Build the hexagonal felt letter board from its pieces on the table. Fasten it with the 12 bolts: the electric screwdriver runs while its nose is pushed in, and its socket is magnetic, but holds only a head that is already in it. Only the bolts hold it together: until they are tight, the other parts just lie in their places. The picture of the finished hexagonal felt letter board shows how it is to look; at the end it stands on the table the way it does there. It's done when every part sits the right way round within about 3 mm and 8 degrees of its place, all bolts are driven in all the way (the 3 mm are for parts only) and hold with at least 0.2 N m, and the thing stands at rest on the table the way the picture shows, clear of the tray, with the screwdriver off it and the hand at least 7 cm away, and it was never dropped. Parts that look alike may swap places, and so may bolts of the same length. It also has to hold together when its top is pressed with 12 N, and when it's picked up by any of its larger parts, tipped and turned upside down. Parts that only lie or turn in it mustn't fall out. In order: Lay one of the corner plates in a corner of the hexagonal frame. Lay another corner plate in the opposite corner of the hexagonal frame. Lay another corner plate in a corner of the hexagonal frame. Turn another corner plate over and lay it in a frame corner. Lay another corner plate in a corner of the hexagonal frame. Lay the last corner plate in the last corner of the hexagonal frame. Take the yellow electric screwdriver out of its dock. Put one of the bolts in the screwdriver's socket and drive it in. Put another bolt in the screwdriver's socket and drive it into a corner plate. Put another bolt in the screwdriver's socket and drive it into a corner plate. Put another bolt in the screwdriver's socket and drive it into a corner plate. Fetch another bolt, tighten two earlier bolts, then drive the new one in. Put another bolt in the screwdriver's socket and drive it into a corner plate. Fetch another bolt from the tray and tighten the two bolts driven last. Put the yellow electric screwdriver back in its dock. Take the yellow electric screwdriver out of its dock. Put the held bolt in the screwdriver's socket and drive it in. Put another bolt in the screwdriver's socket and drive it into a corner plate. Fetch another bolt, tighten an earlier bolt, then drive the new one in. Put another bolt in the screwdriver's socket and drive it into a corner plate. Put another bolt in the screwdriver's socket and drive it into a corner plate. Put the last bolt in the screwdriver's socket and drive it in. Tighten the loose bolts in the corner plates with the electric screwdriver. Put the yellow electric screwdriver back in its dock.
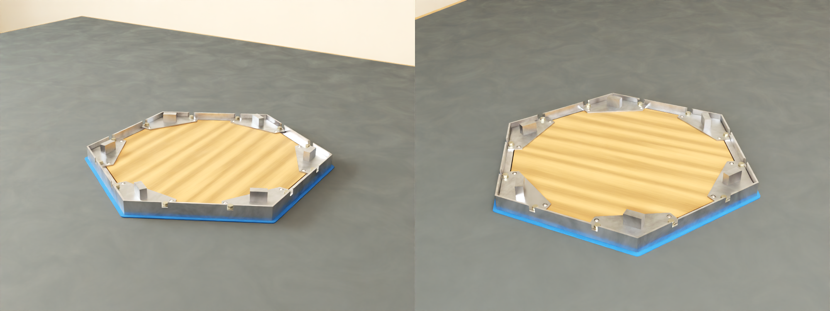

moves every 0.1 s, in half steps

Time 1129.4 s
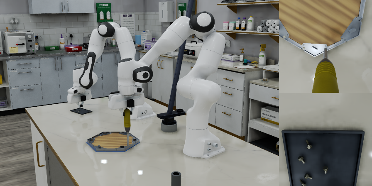C513 R385667853500600500568500573009e448523836 L480628670499600502586500551034e581515682

hold
hold
hold
hold
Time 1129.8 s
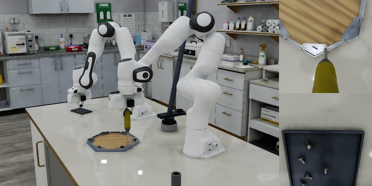C513 R385667853500600501568500573009e448523836 L480628670499600502586500551034e581515682

hold
hold
hold
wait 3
L500504500
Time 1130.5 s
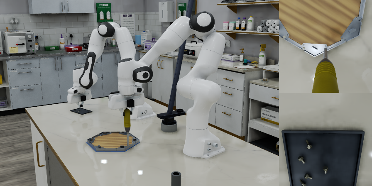C513 R385667853500600500568500573009e448523836 L480628670499600502586500551034e581515682

L500506500
L500510500
L500510500
L500504500
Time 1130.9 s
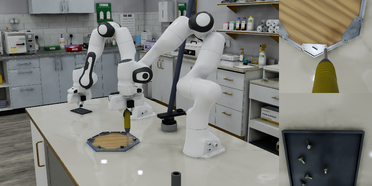C513 R385667853500600501568500573009e448523836 L480628670499600502586500552034e580515681

L500498500
L502496501
L502496501
hold
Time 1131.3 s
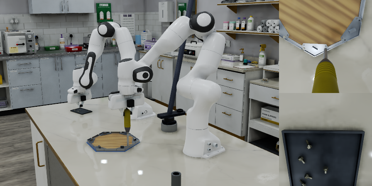C513 R385667853500600500568500573009e448523836 L480628670499600502586500551034e581515682

hold
hold
hold
hold
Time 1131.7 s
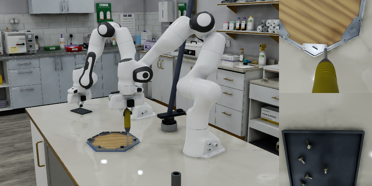C513 R385667853500600500568500573009e448523836 L480628670499600502586500551034e581515682

hold
hold
hold
hold
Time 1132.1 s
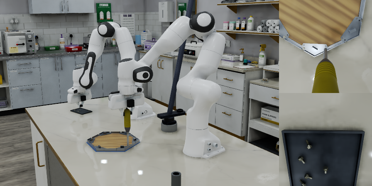C513 R385667853500600501568500573009e448523836 L480628670499600502586500551034e581515682

hold
hold
hold
hold
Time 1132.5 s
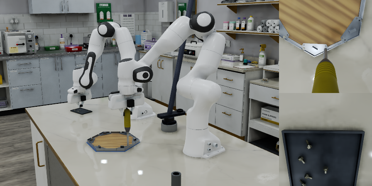C513 R385667853500600501568500573009e448523836 L480628670499600502586500551034e581515682

L500502500
L500504500
L500508500
L500512500
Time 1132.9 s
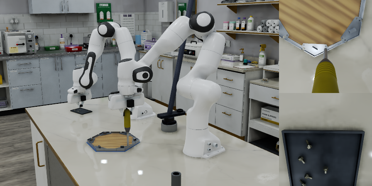C513 R385667853500600500568500573009e448523836 L480628670499600502586500551034e581515682

L500506500
L502496501
L502496501
L500498500
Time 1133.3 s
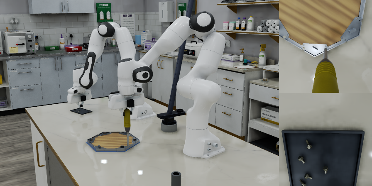C513 R385667853500600500568500573009e448523836 L480628670499600501586500552034e581515682

hold
hold
hold
hold
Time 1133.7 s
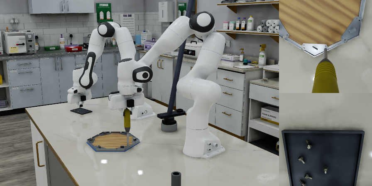C513 R385667853500600500568500573009e448523836 L480628670499600502586500552034e581515682

hold
hold
hold
hold
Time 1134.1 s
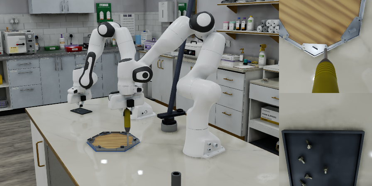C513 R385667853500600500568500573009e448523836 L480628670499600502586500551034e581515682

hold
hold
hold
hold
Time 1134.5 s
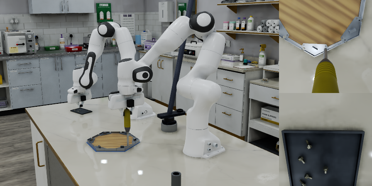C513 R385667853500600501568500573009e448523836 L480628670499600502586500551034e581515682

hold
hold
hold
hold
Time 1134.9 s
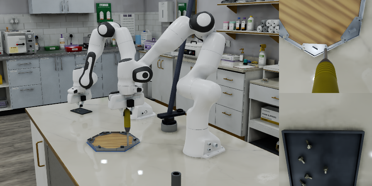C513 R385667853500600501568500573009e448523836 L480628670499600502586500551034e581515682

hold
hold
hold
hold
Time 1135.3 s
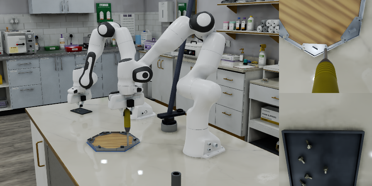C513 R385667853500600501568500573009e448523836 L480628670499600502586500551034e581515682

hold
hold
hold
L500500500
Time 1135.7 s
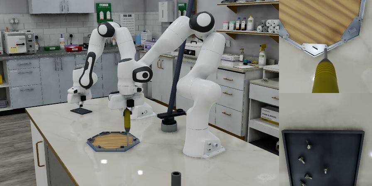C513 R385667853500600501568500573009e448523836 L480628670499600502586500551034e581515682

L500502500
L500506500
L500510500e492500503
L501512498
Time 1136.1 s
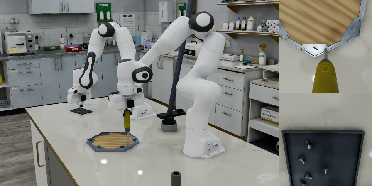C513 R385667853500600500568500573009e448523836 L480628670499600502586500552034e580515682

L500504500
L502496501
L502494501
hold
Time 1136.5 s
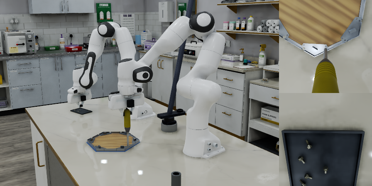C513 R385667853500600500568500573009e448523836 L480628670499600502586500552034e581515682

hold
hold
hold
hold
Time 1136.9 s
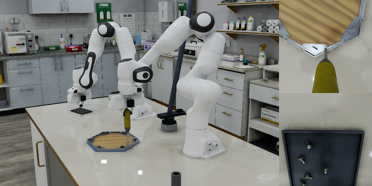C513 R385667853500600500568500573009e448523836 L480628670499600502586500552034e581515682

hold
hold
hold
hold
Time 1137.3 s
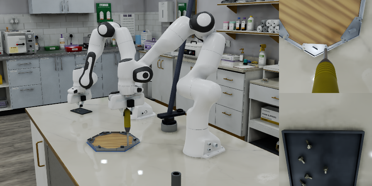C513 R385667853500600501568500573009e448523836 L480628670499600502586500552034e581515682

hold
hold
hold
hold
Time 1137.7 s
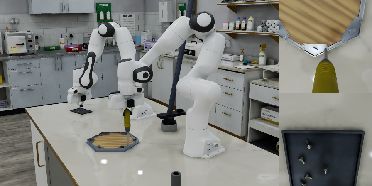C513 R385667853500600501568500573009e448523836 L480628670499600502586500552034e581515682

hold
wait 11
L500504500
L500508500
L500512500
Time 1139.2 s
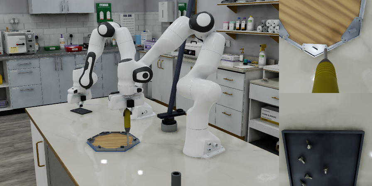C513 R385667853500600500568500573009e448523836 L480628670499600502586500552034e581515682

hold
L500500500
L501494498
hold
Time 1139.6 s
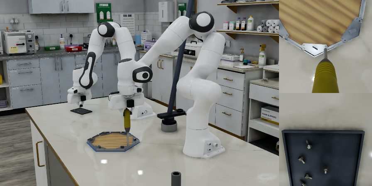C513 R385667853500600500568500573009e448523836 L480628670499600502586500552034e581515682

L500500500
L500498500
hold
hold
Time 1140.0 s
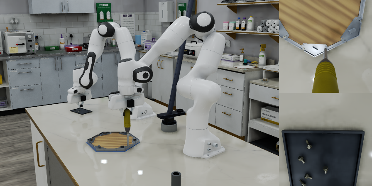C513 R385667853500600500568500573009e448523836 L480628670499600502586500551034e581515682

hold
hold
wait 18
L500502500
L500504500
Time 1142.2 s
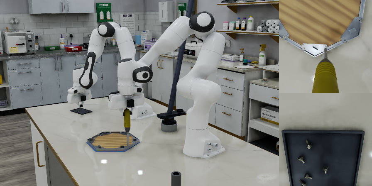C513 R385667853500600500568500573009e448523836 L480628670499600502586500552034e581515682

L500508500
L500512500
L500508500
L500498500
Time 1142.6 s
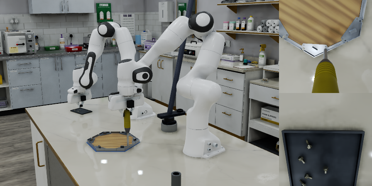C513 R385667853500600501568500573009e448523836 L480628670499600502585499552034e580515682

L500494500
hold
L500498500
L500500500
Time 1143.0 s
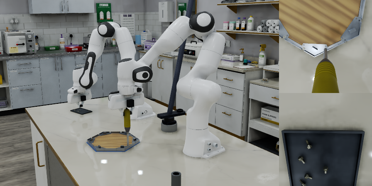C513 R385667853500600500568500573009e448523836 L480628670499600502586500552034e581515682

L500500500
L500500500
L500500500
hold
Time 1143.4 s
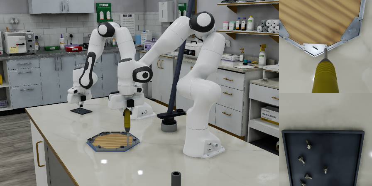C513 R385667853500600501568500573009e448523836 L480628670499600502586500551033e581515682

L500500500
hold
hold
hold
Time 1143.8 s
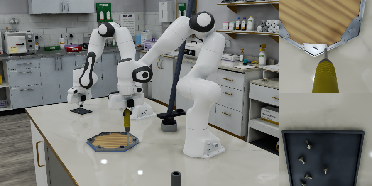C513 R385667853500600500568500573009e448523836 L480627670499600502586500551034e581515682

hold
hold
hold
hold
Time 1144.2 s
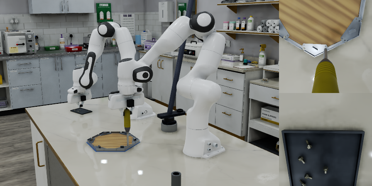C513 R385667853500600500568500573009e448523836 L480627670499600502586500551033e581515682

hold
hold
L500502500
hold
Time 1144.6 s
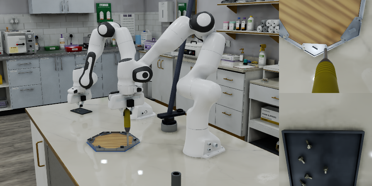C513 R385667853500600501568500573009e448523836 L480627670499600502586500551034e581515682

L500502500
L500500500
hold
hold
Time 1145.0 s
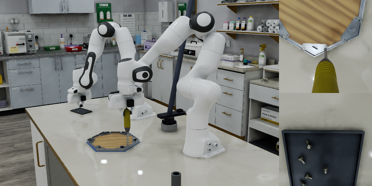C513 R385667853500600500568500573009e448523836 L480627670499600502586500551034e581515682

hold
hold
hold
hold
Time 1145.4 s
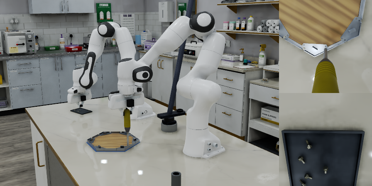C513 R385667853500600500568500573009e448523836 L480627670499600502586500551033e581515682

hold
hold
hold
hold
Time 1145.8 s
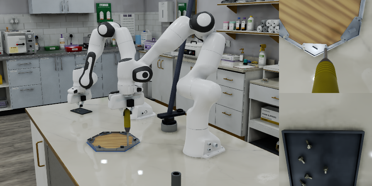C513 R385667853500600500568500573009e448523836 L480627670499600502586500551033e581515682

hold
hold
hold
hold
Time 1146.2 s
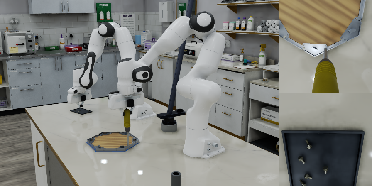C513 R385667853500600501568500573009e448523836 L480627670499600502586500551033e581515682

hold
hold
hold
hold
